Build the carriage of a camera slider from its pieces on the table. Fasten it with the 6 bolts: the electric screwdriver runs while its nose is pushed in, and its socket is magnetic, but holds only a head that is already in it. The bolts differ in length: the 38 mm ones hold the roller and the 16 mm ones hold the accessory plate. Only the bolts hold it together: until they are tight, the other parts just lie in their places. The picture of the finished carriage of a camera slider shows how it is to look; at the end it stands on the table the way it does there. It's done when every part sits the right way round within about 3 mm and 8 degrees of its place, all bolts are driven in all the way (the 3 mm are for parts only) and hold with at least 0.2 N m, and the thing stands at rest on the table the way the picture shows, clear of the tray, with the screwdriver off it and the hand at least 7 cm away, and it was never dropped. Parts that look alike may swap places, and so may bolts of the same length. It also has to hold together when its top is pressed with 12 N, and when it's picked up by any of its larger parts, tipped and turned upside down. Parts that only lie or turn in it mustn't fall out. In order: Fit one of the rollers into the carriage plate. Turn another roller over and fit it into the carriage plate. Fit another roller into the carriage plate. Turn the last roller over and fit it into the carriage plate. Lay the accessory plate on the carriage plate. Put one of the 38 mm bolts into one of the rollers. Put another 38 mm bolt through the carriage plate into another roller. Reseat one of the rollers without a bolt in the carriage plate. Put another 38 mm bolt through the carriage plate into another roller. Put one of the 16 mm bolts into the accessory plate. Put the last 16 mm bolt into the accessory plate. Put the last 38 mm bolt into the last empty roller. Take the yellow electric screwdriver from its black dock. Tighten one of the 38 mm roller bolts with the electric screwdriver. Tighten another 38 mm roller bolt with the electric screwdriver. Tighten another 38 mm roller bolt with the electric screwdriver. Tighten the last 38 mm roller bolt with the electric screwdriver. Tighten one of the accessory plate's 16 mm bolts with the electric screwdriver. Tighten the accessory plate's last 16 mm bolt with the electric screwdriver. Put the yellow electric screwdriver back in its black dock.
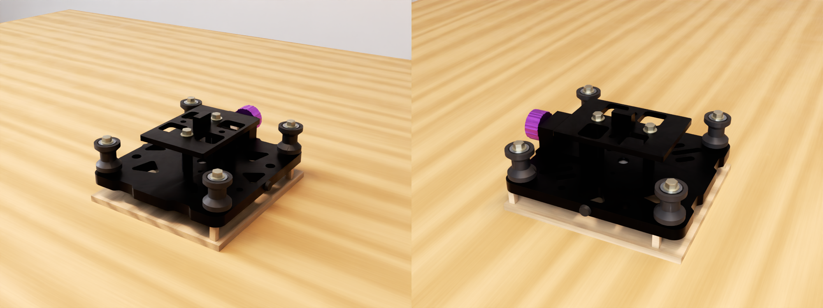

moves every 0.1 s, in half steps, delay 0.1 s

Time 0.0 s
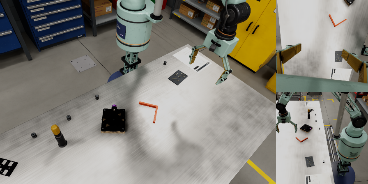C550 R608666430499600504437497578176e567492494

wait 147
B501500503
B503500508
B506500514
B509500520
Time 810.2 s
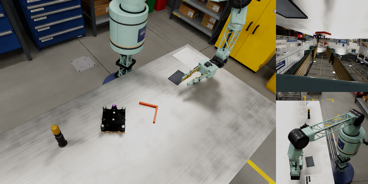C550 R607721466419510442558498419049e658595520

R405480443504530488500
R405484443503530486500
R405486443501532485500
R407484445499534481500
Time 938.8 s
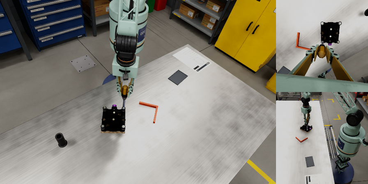C550 R500698415499600505400498509032e501504455

hold
R500500500
R500500500
hold
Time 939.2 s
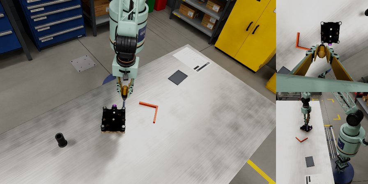C550 R500699415499600505400498509032e501505455

R500500500
R500500500
hold
R500502500
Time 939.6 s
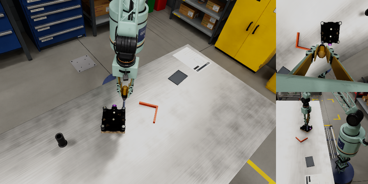C550 R500699415499600505400498509032e501505454

R500502500
R499502498
hold
R500500500
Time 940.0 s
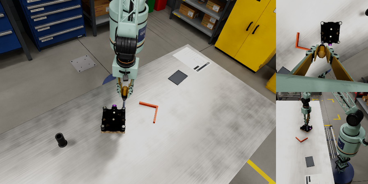C550 R500700415499600505400498509032e501506454

hold
R501500502
R500502500
R500504500
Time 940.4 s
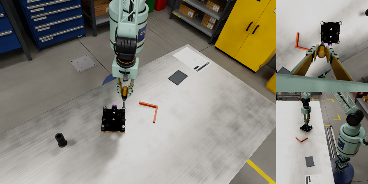C550 R500700415499600505400498509032e501506454

hold
R500506500
hold
R500506500
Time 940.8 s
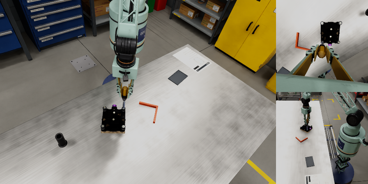C550 R500700415499600505400498509032e501506453

R500498500
hold
hold
hold
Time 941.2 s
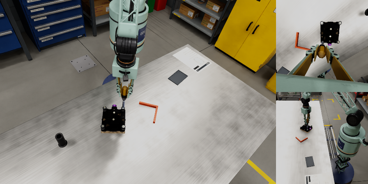C550 R500700415498600505400497509032e501506454

hold
hold
hold
hold
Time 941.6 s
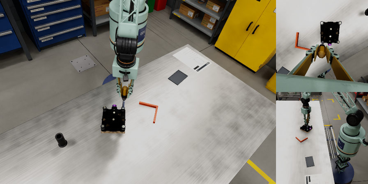C550 R500700415498600505400497509032e501506454

hold
hold
hold
hold
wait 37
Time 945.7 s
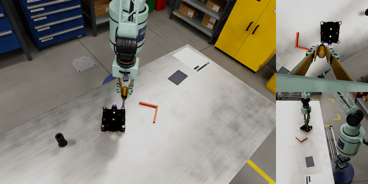C550 R500700415498600505400498509032e501506454

hold
hold
hold
hold
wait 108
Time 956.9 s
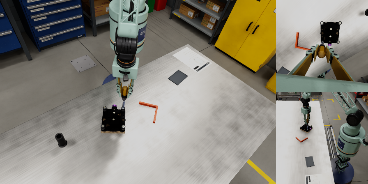C550 R500700415498600505400498509032e501506454

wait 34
R501502502
R501500502
R501498502
R502498499499500498500
R500496500
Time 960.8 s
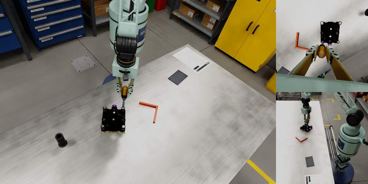C550 R500700415498600505400498509032e501505454

hold
R498494501499500498500
R500492500
R502492499
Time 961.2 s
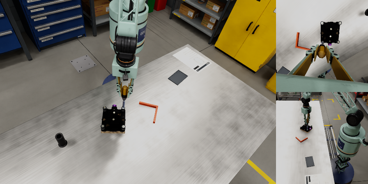C550 R500699415499600505400498509032e501505454

R503494497
R503498497
hold
R502498499
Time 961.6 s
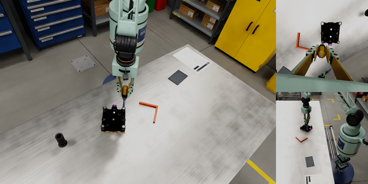C550 R500698414499600505400499509032e501504455

R502498499
hold
R502500499
R500500500
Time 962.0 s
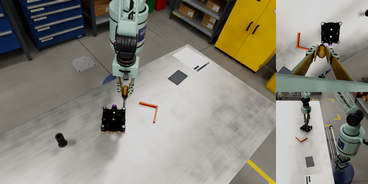C550 R501699414499600504400499509032e501504455

hold
hold
hold
hold
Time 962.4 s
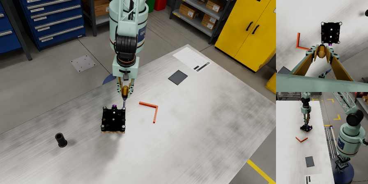C550 R500699414499600504400499509032e501505455

hold
hold
hold
hold
hold
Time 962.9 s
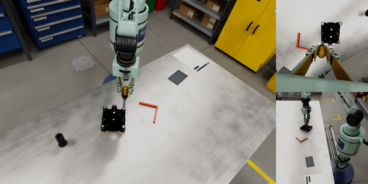C550 R500699414499600504400499509032e501505455

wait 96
R500496500
hold
R498496501
hold
hold
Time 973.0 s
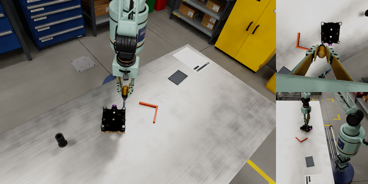C550 R500698414499600504400499509032e501504455

hold
R502498499
hold
R500500500
hold
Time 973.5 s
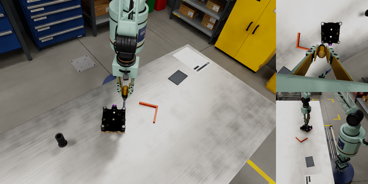C550 R500698414499600505400499509032e501504455

R500500500
R500500500
R500502500
hold
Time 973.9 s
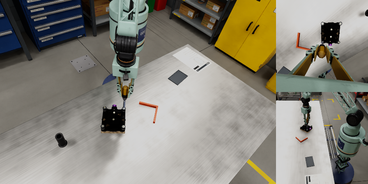C550 R500699414499600504400499509032e501505455

R500500500
hold
hold
hold
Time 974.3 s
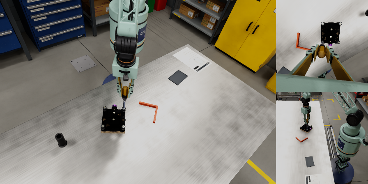C550 R500699414499600504400499509032e501505454

hold
hold
hold
hold
hold
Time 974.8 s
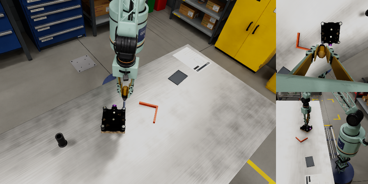C550 R500699414499600504400499509032e501505454

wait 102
R501500502
hold
R500502500
R500502500
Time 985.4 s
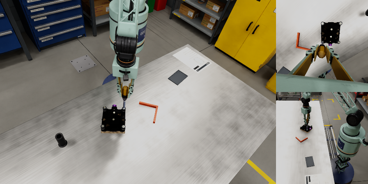C550 R500700414499600504400499509032e501505454

hold
hold
R499498498
hold
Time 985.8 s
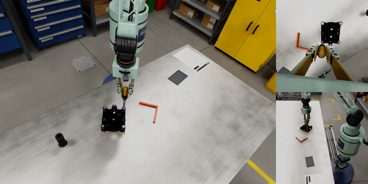C550 R500700414499600504400499509032e501506454

hold
hold
hold
hold
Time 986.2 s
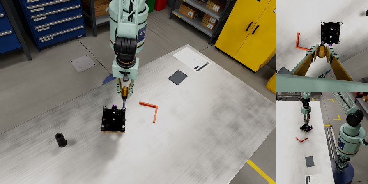C550 R500700414499600505400499509032e501506454

hold
hold
hold
hold
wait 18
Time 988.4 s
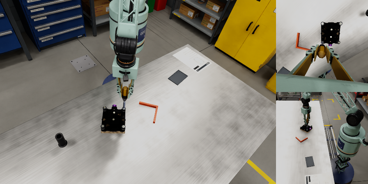C550 R500700414499600504400499509032e501506454

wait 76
R500502500
R501506502
R501510502
R500512500
R500508500
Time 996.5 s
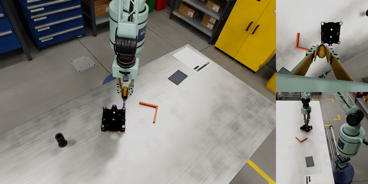C550 R500701414499600504400499509032e501506453

hold
R500506500
R500508500
hold
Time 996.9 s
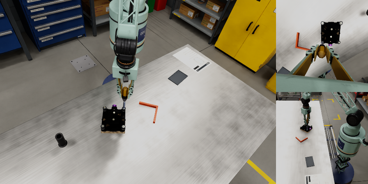C550 R500701414499600505400499509032e501507453

R502508499
hold
hold
R500506500
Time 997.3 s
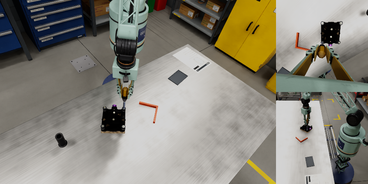C550 R500702414499600505400498509032e501507453

hold
R500508500
hold
hold
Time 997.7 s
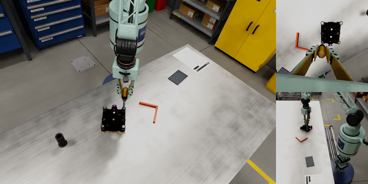C550 R500702414499600505400498509032e501507452

R502508499
hold
hold
R501508502
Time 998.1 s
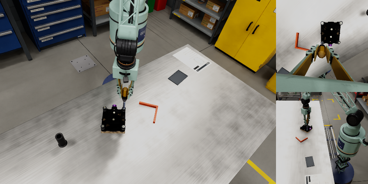C550 R500702414498600505400498509032e502507452

R501508502
hold
R500508500
R500510500
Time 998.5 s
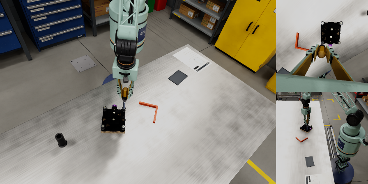C550 R500703414499600505400499509032e501508452

hold
hold
hold
hold
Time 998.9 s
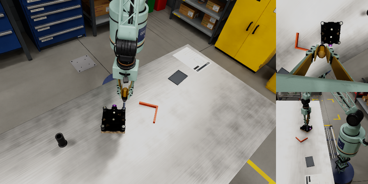C550 R500703414499600505400498509032e501508452

R503508501
hold
R503508501
R501508502
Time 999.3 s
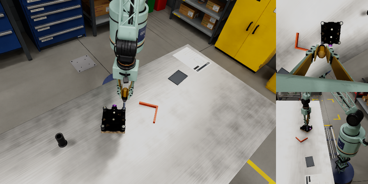C550 R500703414499600505400498509032e501508452

hold
hold
R501508502
hold
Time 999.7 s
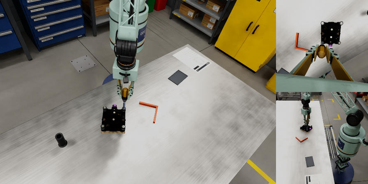C550 R500703414499600504400498509032e501508452

R503508501
hold
hold
hold
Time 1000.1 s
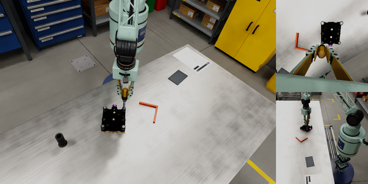C550 R500704414499600504400498509033e501508451

hold
hold
hold
hold
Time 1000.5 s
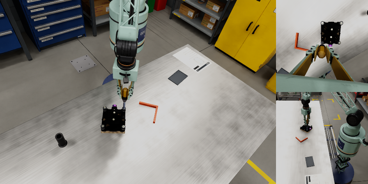C550 R500704414498600504400498509032e502508451

R500508500
hold
hold
R501506502
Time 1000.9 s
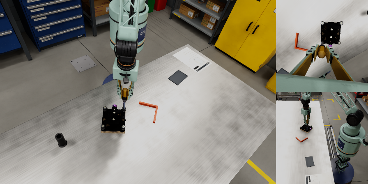C550 R500704414499600505400498509032e501509451

hold
hold
hold
hold
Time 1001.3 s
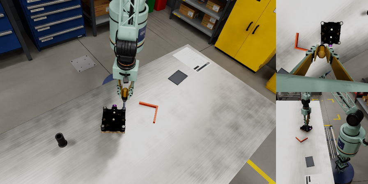C550 R500704414499600504400498509032e501508451

hold
hold
hold
hold
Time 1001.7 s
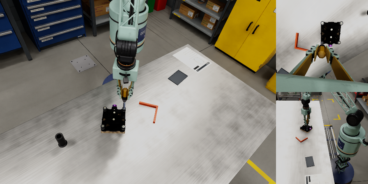C550 R500704414499600504400498509032e501508451

hold
hold
hold
hold
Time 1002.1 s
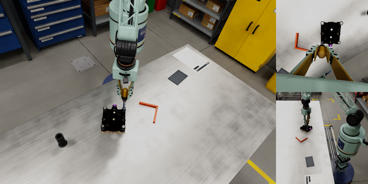C550 R500704414499600504400498509032e501508451

hold
hold
hold
hold
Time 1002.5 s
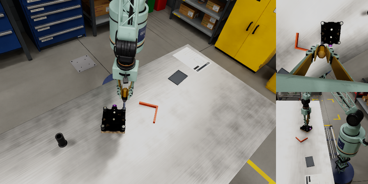C550 R500704414499600505400499509032e501509451

hold
hold
hold
hold
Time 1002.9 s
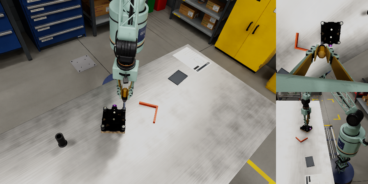C550 R500704414499600504400498509032e501508451

hold
hold
hold
hold
